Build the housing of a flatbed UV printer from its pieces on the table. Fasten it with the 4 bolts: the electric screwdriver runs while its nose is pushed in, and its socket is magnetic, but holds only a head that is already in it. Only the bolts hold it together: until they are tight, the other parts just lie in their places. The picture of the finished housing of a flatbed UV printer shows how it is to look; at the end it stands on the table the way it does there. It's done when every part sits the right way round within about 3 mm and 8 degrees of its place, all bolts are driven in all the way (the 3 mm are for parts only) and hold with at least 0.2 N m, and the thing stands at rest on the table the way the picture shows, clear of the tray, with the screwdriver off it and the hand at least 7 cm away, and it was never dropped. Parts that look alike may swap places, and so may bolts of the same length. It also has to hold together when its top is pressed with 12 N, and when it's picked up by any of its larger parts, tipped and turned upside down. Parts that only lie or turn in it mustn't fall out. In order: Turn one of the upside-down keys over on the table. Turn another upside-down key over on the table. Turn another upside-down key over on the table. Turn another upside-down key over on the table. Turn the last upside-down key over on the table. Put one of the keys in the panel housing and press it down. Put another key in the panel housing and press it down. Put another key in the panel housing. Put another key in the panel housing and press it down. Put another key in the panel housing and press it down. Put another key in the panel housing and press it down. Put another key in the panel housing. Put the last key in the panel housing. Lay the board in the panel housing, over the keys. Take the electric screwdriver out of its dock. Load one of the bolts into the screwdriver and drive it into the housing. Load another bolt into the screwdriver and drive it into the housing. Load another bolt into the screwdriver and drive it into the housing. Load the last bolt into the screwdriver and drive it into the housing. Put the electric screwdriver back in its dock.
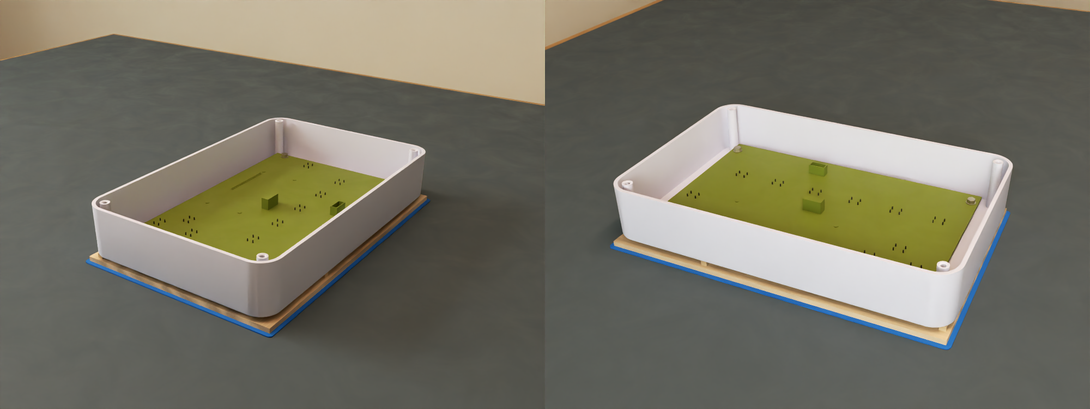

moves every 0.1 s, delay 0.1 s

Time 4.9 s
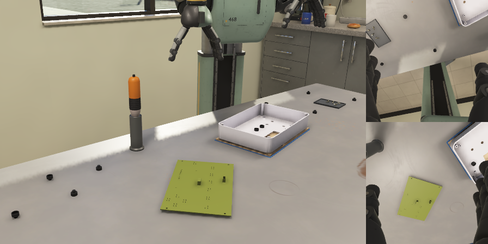C521 R510556537500600500596500528126t500425645i523574647m500574647r477574647e476467605 L613541614500600500404500472126t500576645i523426647m500426647r477426647e672467659

R500499501 L500499501
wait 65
L500500502
hold
hold
R500500502e500496496 L501500501e502496496
hold
Re499494494 Le503494494
L500501502
Re499492494 Le503492494
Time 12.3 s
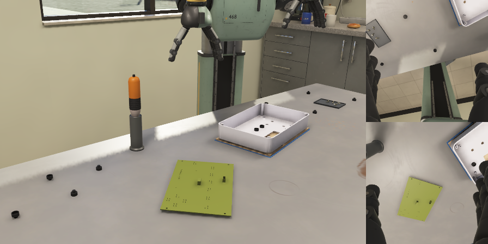C521 R510556538500600501596500528126t500425645i523574647m500574647r477574647e475465604 L613541614500600500404500472126t500576645i523426647m500426647r477426647e673464657

Re499491493 Le503491493
R501499501e499489492 Le504489492
Re500491492 Le503491492
Re500490492 Le503491492
Re500490493 Le502490492
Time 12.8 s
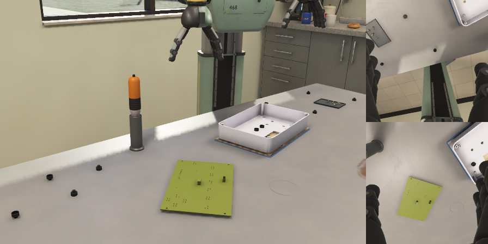C521 R510557538500600501596500528126t500425645i523574647m500574647r477574647e474460601 L613541614500600500404500472126t500576645i523426647m500426647r477426647e674460654

Re500490492 Le502489492
Re500489492 Le502489491
Re501489492 Le502489490
Re501489492 L500500501e502490491
Re502489492 Le501490491
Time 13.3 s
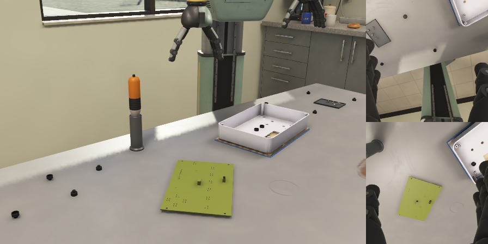C521 R510557538500600501596500528126t500425645i523574647m500574647r477574647e473452597 L613541614500600500404500472126t500576645i523426647m500426647r477426647e675453649

Re502490492 Le501490491
Re502491492 Le501490492
Re503491493 Le501491492
Re503491493 Le500492492
Re503492493 Le500492493
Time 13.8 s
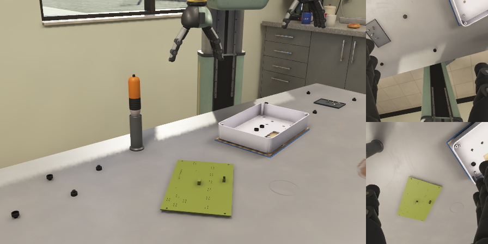C521 R510557537500600501596500528126t500425645i523574647m500574647r477574647e474447594 L613541614500600500404500472126t500576645i523426647m500426647r477426647e675447645

Re503493494 Le500493493
R500498502
Re503494495 Le500494495
L501498502
Re504494494 Le500494494
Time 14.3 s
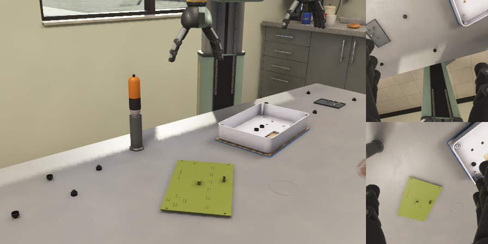C521 R510557538500600501596500528126t500425645i523574647m500574647r477574647e474444592 L613541614500600500404500472126t500576645i523426647m500426647r477426647e675444643

L500499502
Le500496495
R500499501
hold
hold
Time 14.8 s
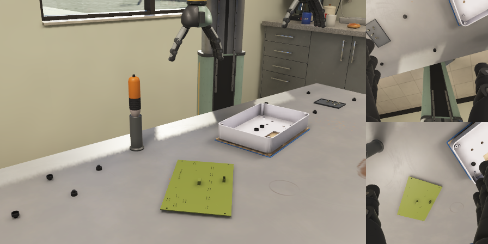C521 R510557537500600501596500528126t500425645i523574647m500574647r477574647e475441590 L613541614500600500404500472126t500576645i523426647m500426647r477426647e675442641

hold
R500498502
hold
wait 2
B501499501
B504493506
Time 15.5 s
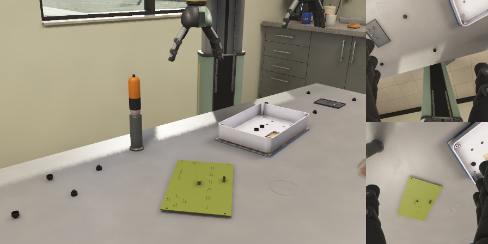C521 R510557537500600500596500528126t500425645i523574647m500574647r477574647e475441591 L613541614500600500404500472126t500576645i523426647m500426647r477426647e675442641

B509483513
B515473520
B520465526
B524458532
B528451538
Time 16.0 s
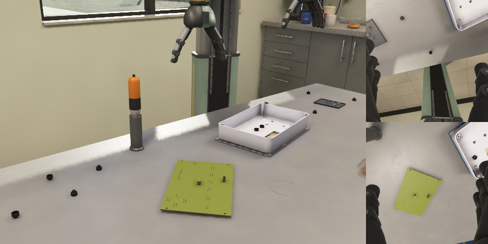C521 R511556524500600500594500535126t500425645i523574647m500574647r477574647e472441571 L609541607500600500406500465126t500576645i523426647m500426647r477426647e667442638

B531447541
B533445543
B534444544
B533444544
B531447541
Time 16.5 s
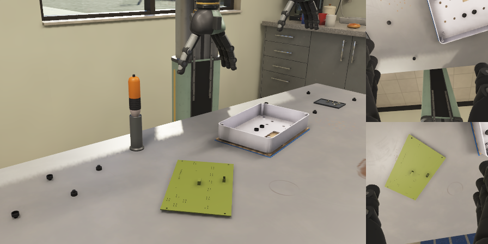C521 R517556496500600500588500548126t500425645i523574647m500574647r477574647e471441540 L601541592500600500412500452126t500576645i523426647m500426647r477426647e656442632

B530450539
B526456534
B522462530
B517470523
B512479516
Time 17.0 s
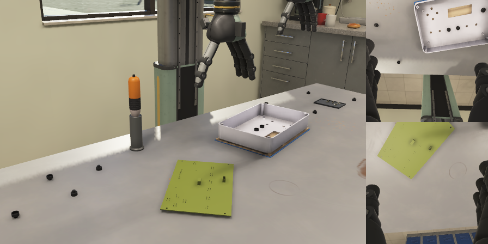C521 R526557469500600501580499560126t500425645i523574647m500574647r477574647e474441507 L595541576500600500420500440126t500576645i523426647m500426647r477426647e645442624

B506489509
hold
hold
hold
hold
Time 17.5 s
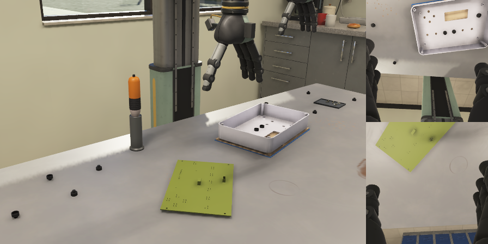C521 R529556464500600500578500562126t500425645i523574647m500574647r477574647e476441500 L595541574500600500422500438126t500576645i523426647m500426647r477426647e643442623

hold
hold
hold
hold
hold
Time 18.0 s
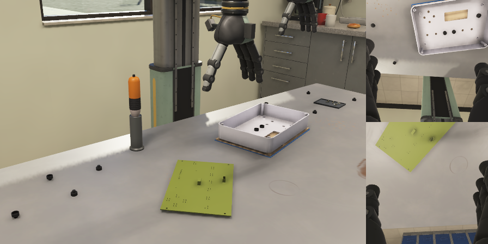C521 R528557464500600501578500562126t500425645i523574647m500574647r477574647e476441500 L595541573500600500422500438126t500576645i523426647m500426647r477426647e643442622

hold
hold
Li500497499r500497499
Li500489495r500489495
Li500483491r500483491
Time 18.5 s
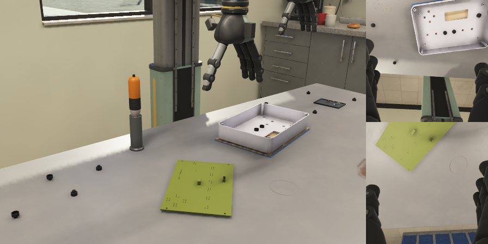C521 R529557464500600501578500562126t500425645i523574647m500574647r477574647e476441500 L595541573500600500422500438126t500576645i523422645m500426647r477422645e643442622

Li500485492r500485492
Li500484489r500484489
Li500487490r500487490
Li500490492r500490492
hold
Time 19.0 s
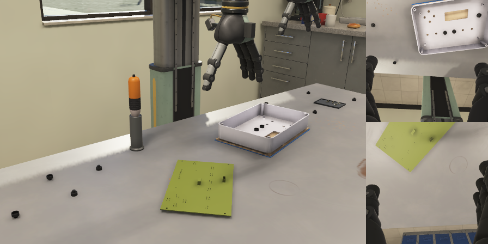C521 R529557464500600500578500562126t500425645i523574647m500574647r477574647e476441500 L595541573500600500422500438126t500576645i523400631m500426647r477400631e643442622

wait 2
Ri500505498r500505498
Ri500514493r500514493
Ri500523487r500523487
hold
Ri500513491r500513491
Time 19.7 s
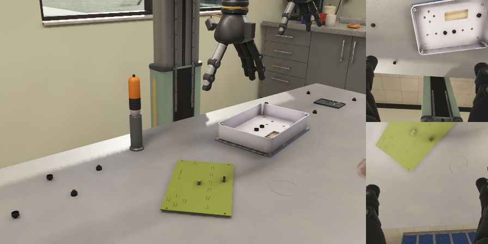C521 R529557464500600500578500562126t500425645i523591638m500574647r477591638e476441500 L595541573500600500422500438126t500576645i523397629m500426647r477397629e643442622

Ri500509493r500509493
hold
hold
hold
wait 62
R497499500
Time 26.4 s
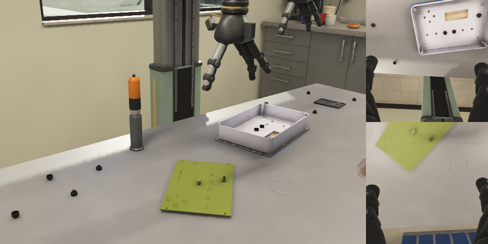C521 R529557464500600500578500562126t500424645i523603629m500574647r477603629e476441500 L595541573500600500422500438126t500576645i523397629m500426647r477397629e643442622

R492500497
R485501494499500499500
R477502491498501499500e482506498
R469504488497501499500
R462506487e472510499
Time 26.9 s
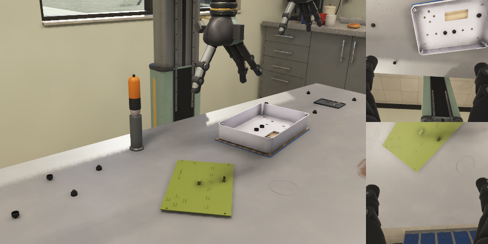C521 R521558460501600499579500562126t500424645i523603629m500574647r477603629e471442499 L595541573500600500422500438126t500576645i523397629m500426647r477397629e643442622

R456508488497501500500
R451511490497501500500e463514503
R447514493497500500500
R443517497e458519508
R443520502498500500500
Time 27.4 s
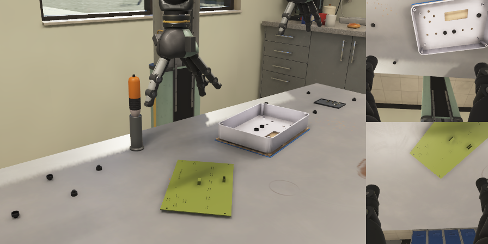C521 R491565454502600494579502561126t500424645i523603629m500574647r477603629e445450502 L595541573500600500422500438126t500576645i523397629m500426647r477397629e643442622

R442524508e457524514
R445525514499500501500e459527516
R447528520500500502500
R453529524501499501500e466527520
R458530528502499501500
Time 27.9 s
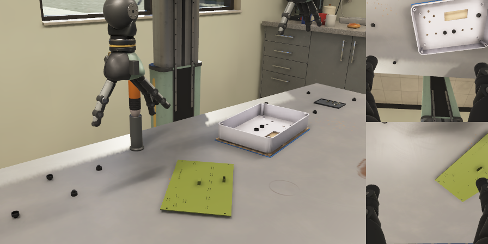C521 R464579460501600493579504561126t500424645i523603629m500574647r477603629e426461510 L595541573500600500422500438126t500576645i523397629m500426647r477397629e643442622

R464529530502499501500
R470527530502498501500
R475526531502498501500
R482522529502498500500
R486519527502499500500
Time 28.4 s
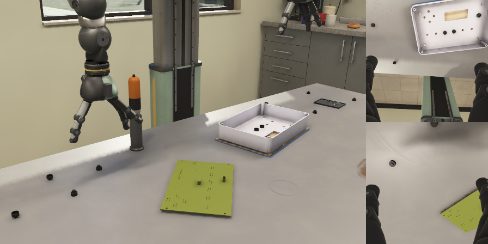C521 R446596477500600498576501564126t500424645i523603629m500574647r477603629e409480526 L595541573500600500422500438126t500576645i523397629m500426647r477397629e643442622

R489515522501499500500
R493510517501499500500
R497505511
R499501505
hold
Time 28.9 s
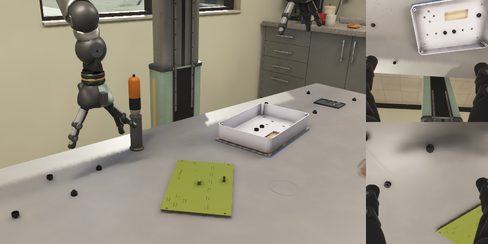C521 R443602485500600500576500565126t500424645i523603629m500574647r477603629e406484531 L595541573500600500422500438126t500576645i523397629m500426647r477397629e643442622

hold
hold
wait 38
R500499502t500501500m500499500e501501498 L502503504500497500500t500499501m500502501
R500500502t500506502i500499501m500491503r500499501e501502499 L505508507500492500500t500494502i500502502m500509503r500502502
R500501503501500500500t500514505i500496503m500478506r500496503e502504499 L509514511500485500500t500486505i500506505m500522506r500506505
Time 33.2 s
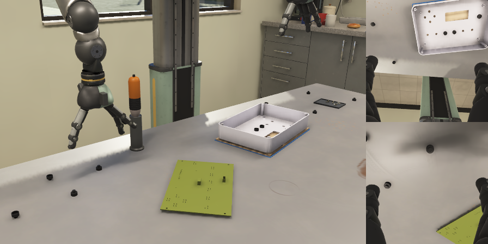C521 R443602485500600500576500565126t500425645i523603629m500573647r477603629e405485531 L595542574500600500424500435126t500575645i523397629m500427647r477397629e643443623

R499501503t500525506i500494505m500461505r500494505 L512520514501480500500t500475506i500506505m500539505r500506505
R499502504501500501500t500523505i500494505m500465503r500494505e502503498 L513525516501477500500t500477505i500506505m500535503r500506505
R499503504t500525502i500494505m500465497r500494505 L514525516500476500500t500475502i500506505m500535497r500506505
R500503503t500513499i500494505m500485497r500494505 L514525517501475500500t500487499i500506505m500514497r500506505
R499503504t500517496i500493505m500483493r500493505 L514525517501475499500t500483496i500507505m500517493r500507505
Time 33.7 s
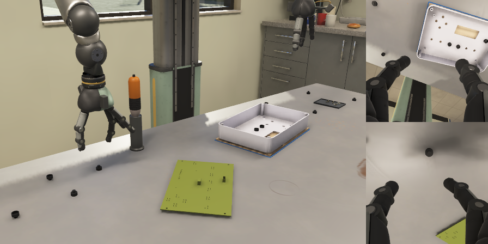C521 R443604486499600502576499565056t500453651i523595636m500526651r477595636e406487531 L602554581500600501455501410056t500547652i523405636m500474651r477405636e648451628

R499503504501500501500t500515493i500493505m500492493r500493505 L514525517501475499500t500485493i500507505m500508493r500507505
R500503503t500485495i500510492m500527498r500510492 L514525517501475499500t500515494i500490492m500473497r500490492
R501502502t500483496i500513490r500513490 L515525517501476499500t500518496i500487489r500487489e506515514
R500503505501500500500t500489498i500508494m500522501r500508494 L515525517500476499500t500511498i500492493m500478501r500492493
R499503504t500501498i500504496r500504496 L514525517500475499500t500499499i500496497r500496497
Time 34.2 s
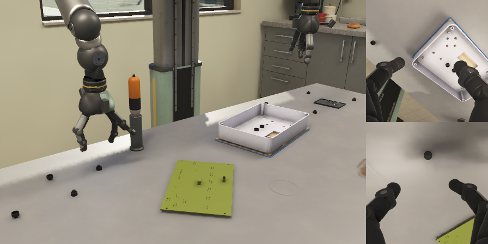C521 R443607487499600503576499565075t500451646i523599632m500544647r477599632e407488530 L611570590500600504507504400076t500550646i523402633m500456647r477402633e652463638

R499503504501500501500t500501499i500503497m500501499r500503497 L514525517501475499500t500499499i500495496r500495496
R499503504t500503499m500497495 L515526517501475499500t500497499m500504495
R500503503t500505494m500495493 L514526517501476499500t500495496m500505494
R500503503501499500500t500509490m500495493 L515525516501476499500t500491491m500504493e502513513
R500503503t500505493m500496493 L515524516501476499500m500504493
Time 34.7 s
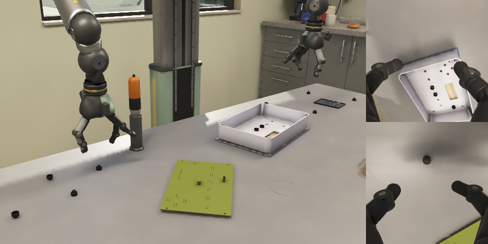C521 R443609488498600505576499565065t500456642i523599633m500539642r477599633e407491530 L618583598499600506547505412066t500544643i523398630m500461642r477398630e654471645

R499503503501500501500t500506492m500496493 L515525517501475498500t500494491m500504493
R499503503t500507491m500496493 L514525516501475498500t500493490m500505493e500520518
R500503504t500509492m500494494 L514525517501476498500t500492492m500506494
R500503504t500507496 L515526518501476498500t500493495
R500504503501500500500t500505499m500493499 L515526518500475498500t500495499m500506498
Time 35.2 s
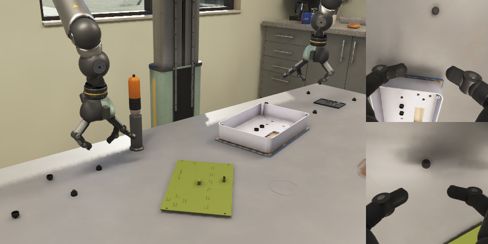C521 R442612489497600506575498566044t500470628i523599632m500531631r477599632e408495531 L627598607499600508585505447044t500531628i523398629m500469631r477398629e654482655

R500504503t500504501m500492500 L515526517500475498500t500496501m500506500
R500504503501500501500t500504501m500490500 L514526516501476498500t500496501m500508500
R499503502t500506501m500489500 L514525515501476499500t500495501m500509500
R500505502t500508501m500493500 L513524513501479499500t500492501m500511500
R500509503t500510500m500495500 L510523511500484498500t500490500m500505500
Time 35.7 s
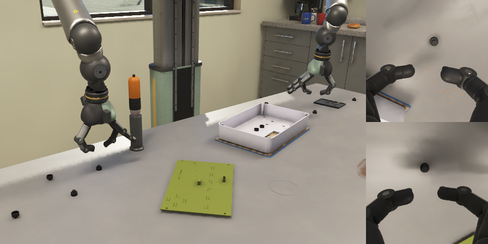C521 R442614490496600508575498566026t500475629i523599632m500519631r477599632e409498532 L634611615498600509599503487028t500525629i523398629m500479631r477398629e653487660

R500513503t500498499m500498499 L505521507500490499500t500491500m500505500
R500515502t500501498i500502498m500491496r500502498 L501518503t500502499m500504498
R499512501t500507495i500499501m500482490r500499501 L499512501t500498496i500502502m500513493r500502502
R500505500500500500500t500515491i500496503m500476484r500496503 L499505501t500491493i500505505m500521487r500505505
Rt500515492i500495504m500481488r500495504 Lt500486492i500507506m500522486r500507506
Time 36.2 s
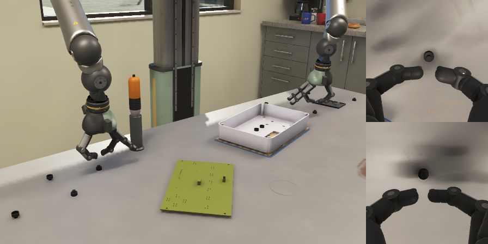C521 R442621490496600508575498566000t500485625i523597634m500501622r477597634e411505533 L636621617498600509600502499004t500517626i523399631m500495625r477399631e651493659

Rt500509497i500494504m500494499r500494504 Lt500489495i500507505m500512494r500507505
Rt500499504i500507494m500513509r500507494 Lt500502504i500496496m500487509r500496496
Rt500498504i500507494r500507494
Ri500509493r500509493 Li500493494r500493494
hold
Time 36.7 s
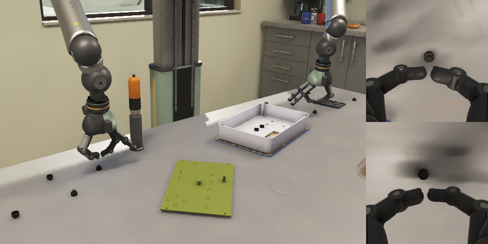C521 R442621490496600508575498566006t500486628i523599632m500510629r477599632e411505533 L636621617498600509600502499007t500514628i523399631m500490629r477399631e651493659

hold
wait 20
L500501501
L500507502
L500513503
L501514503
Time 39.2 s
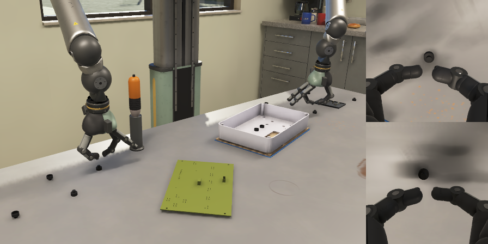C521 R442621490496600508575498566010t500485629i523603629m500513631r477603629e411505533 L636622617498600509600502499011t500515629i523398629m500487631r477398629e651494658

L500512502
L500509501
L500507502
hold
hold
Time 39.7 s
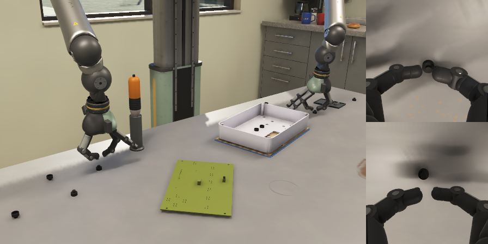C521 R442621490496600508575498566010t500485629i523603629m500513631r477603629e411505533 L636629618498600509600502499011t500515629i523398629m500487631r477398629e650498656

Lt500499500m500501500
Lt500495500m500504500
Lm500505500
Lt500495500m500505500
Lt500496500m500505500
Lt500501500m500502499
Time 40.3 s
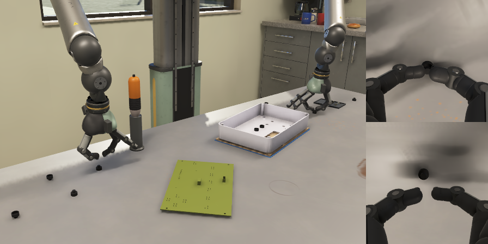C521 R442621490496600508575498566010t500485629i523603629m500513631r477603629e411505533 L636629618498600509600502499003t500512629i523398629m500490631r477398629e650498656

Lt500499498i500503503m500505497r500503503
L499500501497500500500i500505504r500505504
L500498501493500500500t500497499i500506505r500506505
L500497503489500501500t500497499i500506505r500506505e502492524
L500496504485499502500i500506505r500506505
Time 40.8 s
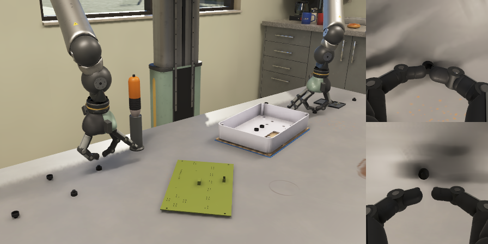C521 R442621490496600508575498566010t500485629i523603629m500513631r477603629e411505533 L636628618498600500600502499002t500512629i523403634m500492631r477403634e651496663

L500496503483499503500i500507505r500507505
L500498504482499503500t500497498i500505503r500505503
L500499503482499502500i500503502r500503502
L500499503482499502500i500503502r500503502e490501531
L501499503481499503500i500504502r500504502
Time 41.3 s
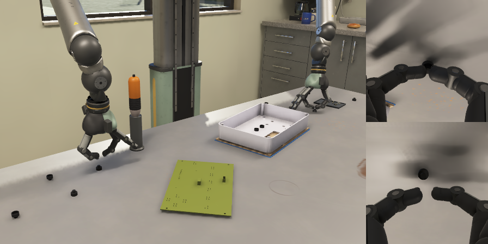C521 R442621490496600508575498566010t500485629i523603629m500513631r477603629e411505533 L636627618493596472600507500002t500511629i523410639m500492630r477410639e649494678

L501500504481498503500i500503501r500503501
L500500504482498503500i500502501r500502501
L500500504484499502500
L500500504487499502500
L499501503492499501500
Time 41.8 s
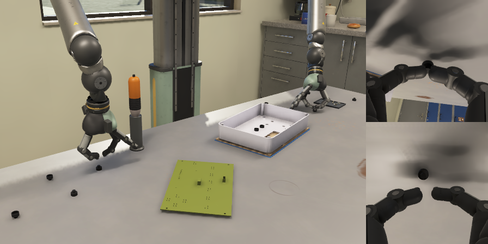C521 R442621490496600508575498566010t500485629i523603629m500513631r477603629e411505533 L636627619490581442599512500001t500511629i523414641m500492630r477414641e644497688

L499503505496500500500
L500504507498500500500
L500504509
L500503509m500503499
L500503508t500499500m500501500
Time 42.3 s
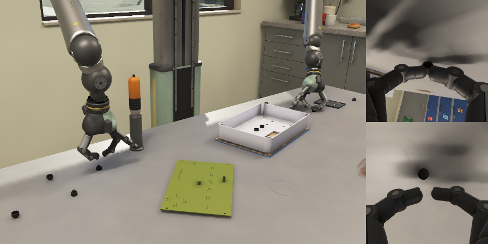C521 R442621490496600508575498566010t500485629i523603629m500513631r477603629e411505533 L636628622489578438599513499001t500511629i523413641m500492630r477414641e643499689

Lt500501500m500499500
hold
Lt500502500m500499500
Lt500502500m500498500
Lt500503500m500497500
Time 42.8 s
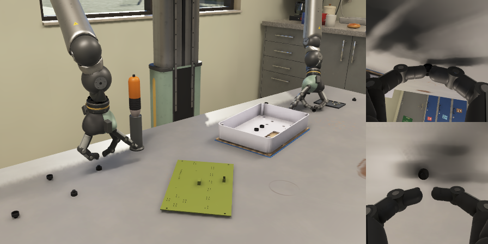C521 R442621490496600508575498566010t500485629i523603629m500513631r477603629e411505533 L636629623489578438599514500004t500512629i523412640m500491631r477414641e643499689

Lt500506500i500499499m500493500r500497498
Lt500509500i500495497m500491500r500491494
Lt500507500i500490493m500492500r500488492
Lr500489493
Li500487490m500497500r500492494
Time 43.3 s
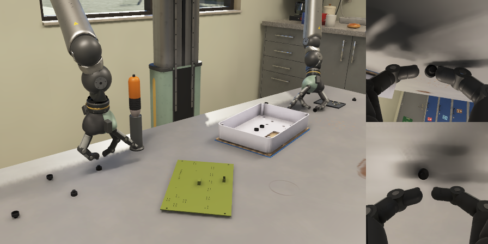C521 R442621490496600508575498566010t500485629i523603629m500513631r477603629e411505533 L636629623489578439599513500021t500521629i523405635m500481630r477402633e643499689

Li500492494r500496496
Li500496497r500498498
Lr500497498
Lr500497498
hold
